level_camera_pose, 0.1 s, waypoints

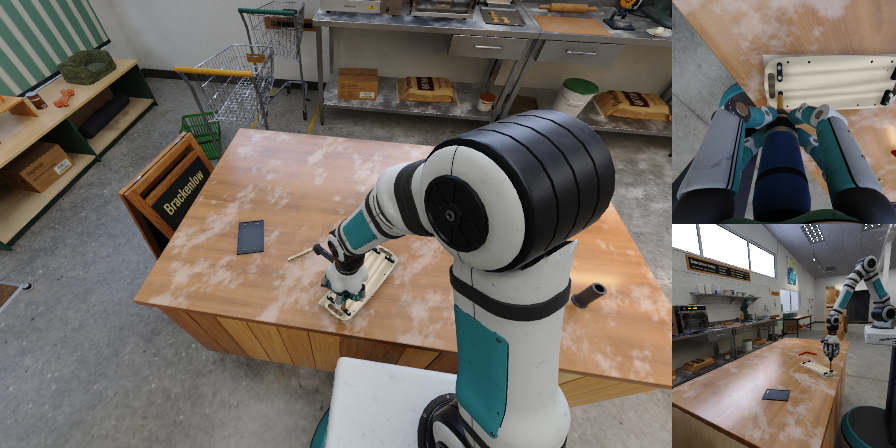R 30 752 362, 1 100 4, 100 -1 -7, 27, tips 0 -27 146, 20 -7 146, 10 15 145, -13 15 146, -24 -8 146. Base. Camera 900, 0 78 62, 100 0 0
R507688340501600504600499493027t500500500i500500500m500500500r500500500l500500500 B500500500

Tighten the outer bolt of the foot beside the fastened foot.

R507689340502600505600499492013t501530481i460512466m477469468r523466467l542508468 B500499500
